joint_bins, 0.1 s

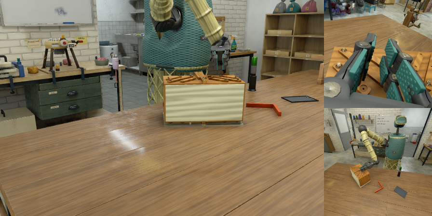R joints 131 29 18 125 36 91 154, 736 -397 233, 68 -70 -22, -73 -68 -8, 18. Torso joints 624. Base. Camera 1552 -1230 387, -79 54 -29, 56 83 -1

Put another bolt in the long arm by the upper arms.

133 130 127 132 117 113 122 42 128 128 128 128
